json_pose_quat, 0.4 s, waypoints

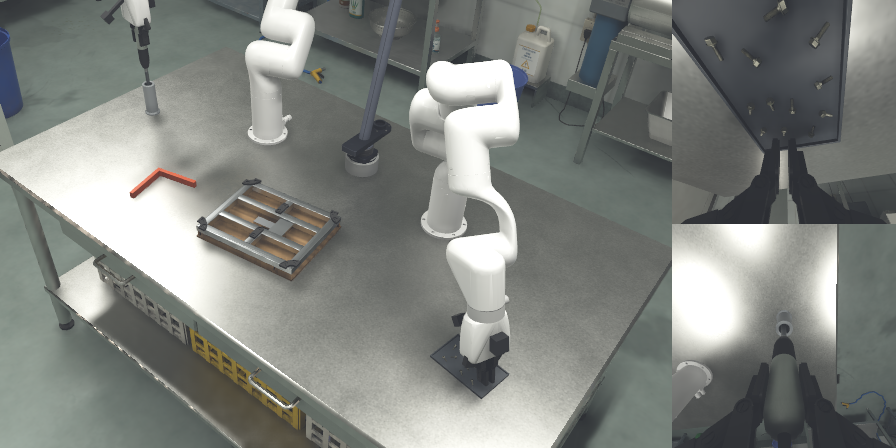R 216 -701 1030, 0 0 -100, -17 -98 0, 31. L 448 676 800, 12 27 -96, -91 41 0, 9. Camera 1370 960 1989, -60 -46 -66, -63 78 3
{"right": {"position": [0.216, -0.701, 1.030], "rotation": [0.000, 0.996, -0.087, 0.000], "gripper": 0.031}, "left": {"position": [0.448, 0.676, 0.800], "rotation": [0.125, -0.536, 0.831, 0.079], "gripper": 0.009}}

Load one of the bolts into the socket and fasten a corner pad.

{"right": {"position": [0.221, -0.681, 1.086], "rotation": [0.000, 0.996, -0.087, -0.001], "gripper": 0.000}, "left": {"position": [0.448, 0.676, 0.791], "rotation": [0.126, -0.536, 0.831, 0.078]}}
